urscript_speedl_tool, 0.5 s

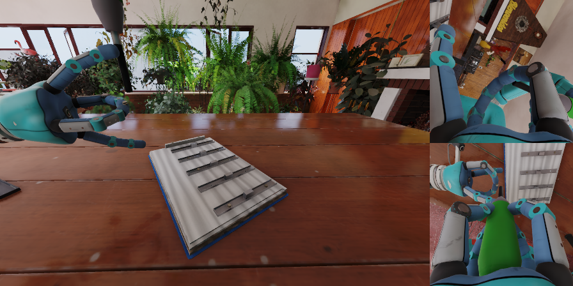R -130 -103 230, 0 100 1, 96 0 -29, 26, tips 0 -20 122, 20 0 122, 0 19 122, -21 0 122. L -138 46 231, 92 -2 40, -39 -25 89, 0, tips 0 5 111, 75 0 122, 0 -6 111, -76 0 121. Base. Head -24 25. Camera 220, 0 42 91, 100 0 0

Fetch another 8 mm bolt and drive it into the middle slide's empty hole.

speedl(in_tool([0.000, 0.000, 0.000, 0.00, 0.00, 0.00]), a=5) # right
rq_move(233) # right
set_thumb([0.000, 0.000, 0.000]) # right
set_index([0.000, 0.000, 0.000]) # right
set_middle([0.000, 0.000, 0.000]) # right
set_ring([0.000, 0.000, 0.000]) # right
speedl(in_tool([-0.014, 0.002, 0.013, 0.00, 0.00, 0.00]), a=5) # left
rq_move(255) # left
set_thumb([0.000, 0.000, 0.000]) # left
set_index([0.000, 0.000, 0.000]) # left
set_middle([0.000, 0.000, 0.000]) # left
set_ring([0.000, 0.000, 0.000]) # left
set_base([0.000, 0.000, 0.000])
set_head([0.00, 0.00])
